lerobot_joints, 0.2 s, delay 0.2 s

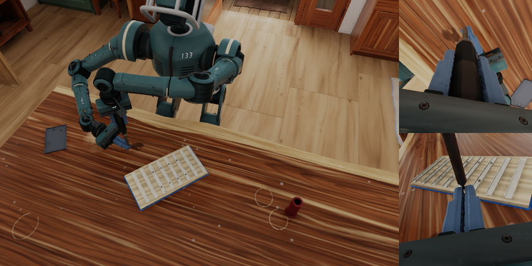R joints 33 58 -54 104 -35 41 -92, 429 -108 83, 16 97 -18, 99 -17 0, 2. L joints 110 -4 -89 70 -70 96 115, 435 -94 257, 0 -1 -100, 65 -76 0, 28. Torso joints 304. Base. Camera 978 407 1072, -57 -20 -80, -32 95 -1
{"right_j1.pos": 32.6, "right_j2.pos": 58.0, "right_j3.pos": -54.5, "right_j4.pos": 104.0, "right_j5.pos": -35.5, "right_j6.pos": 40.6, "right_j7.pos": -91.6, "right_grip.pos": 1, "left_j1.pos": 110.3, "left_j2.pos": -3.7, "left_j3.pos": -89.4, "left_j4.pos": 70.0, "left_j5.pos": -70.1, "left_j6.pos": 96.0, "left_j7.pos": 115.1, "left_grip.pos": 26, "t1.pos": 304.0, "forward.pos": 0.0, "left.pos": 0.0, "turn_left.pos": 0.0}

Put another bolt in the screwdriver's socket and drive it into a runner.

{"right_j1.pos": 32.4, "right_j2.pos": 58.0, "right_j3.pos": -54.2, "right_j4.pos": 104.0, "right_j5.pos": -35.2, "right_j6.pos": 40.7, "right_j7.pos": -91.9, "right_grip.pos": 0, "left_j1.pos": 110.3, "left_j2.pos": -4.0, "left_j3.pos": -89.4, "left_j4.pos": 69.7, "left_j5.pos": -70.1, "left_j6.pos": 96.0, "left_j7.pos": 115.0, "left_grip.pos": 0, "t1.pos": 304.0, "forward.pos": 0.0, "left.pos": -0.1, "turn_left.pos": 0.0}
